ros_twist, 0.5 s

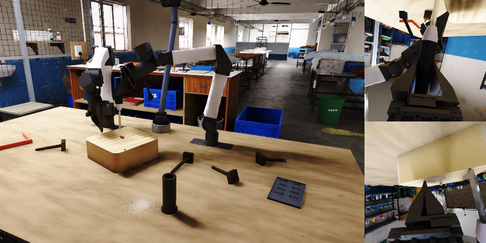R 337 -107 856, 36 64 -68, -87 49 -1, 0. L 256 -70 1006, 56 -71 -42, 78 62 -2, 33. Camera 1135 604 1220, -88 -37 -30, -39 92 2

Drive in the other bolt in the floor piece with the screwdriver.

right_twist: {linear: {x: 0.000, y: 0.000, z: 0.000}, angular: {x: 0.00, y: 0.00, z: 0.00}}
right_gripper: {position: 0.000}
left_twist: {linear: {x: 0.000, y: 0.000, z: -0.003}, angular: {x: 0.00, y: 0.00, z: 0.00}}
left_gripper: {position: 0.023}
